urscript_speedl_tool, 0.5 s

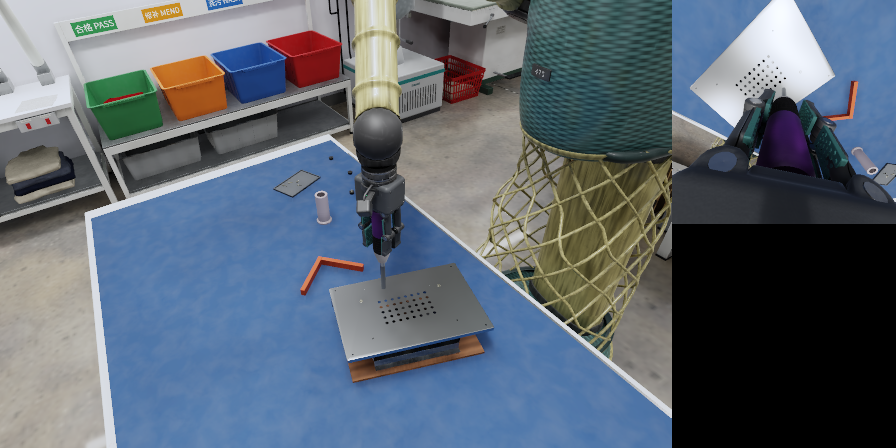R 40 569 672, 0 100 0, -73 0 68, 34. Base. Camera 831, -6 61 79, 100 9 0

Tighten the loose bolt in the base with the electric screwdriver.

speedl(in_tool([0.067, 0.050, 0.019, 0.00, 0.01, 0.12]), a=5)
rq_move(199)
set_base([0.000, 0.000, 0.000])
